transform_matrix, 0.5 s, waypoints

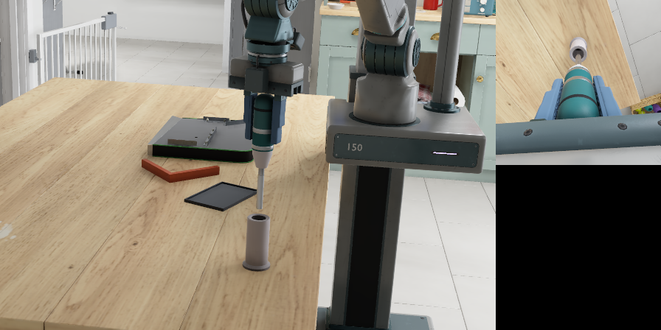R 659 -240 236, -1 0 -100, 37 93 -1, 36. Base. Camera 1964 -152 581, -95 -8 -29, -10 99 4
matrix: -0.927 0.374 -0.007 0.659 0.374 0.927 -0.003 -0.240 0.006 -0.005 -1.000 0.236; gripper: 0.036
base: 0.000 0.000 0.000

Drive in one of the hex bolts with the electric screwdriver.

matrix: -0.927 0.374 -0.008 0.658 0.374 0.928 -0.003 -0.240 0.006 -0.005 -1.000 0.246; gripper: 0.026
